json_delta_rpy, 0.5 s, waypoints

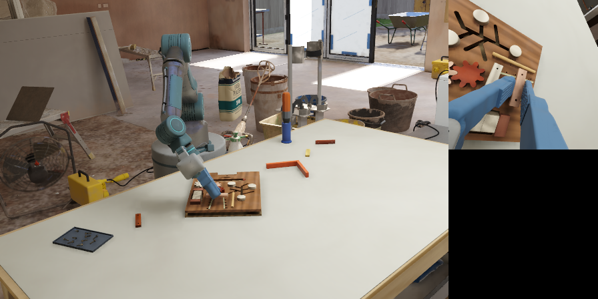R 599 -353 60, 55 22 -80, 69 -66 29, 17. Base. Camera 1690 -1251 713, -71 62 -34, 67 74 -5

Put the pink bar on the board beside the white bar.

{"arm": {"position": {"x": 0.2, "y": -1.4, "z": -5.6}, "rotation": {"roll": -0.4, "pitch": -0.2, "yaw": -1.0}, "grip": 0.12}, "base": {"forward": 0.0, "left": 0.2, "turn_left": 0.0}}
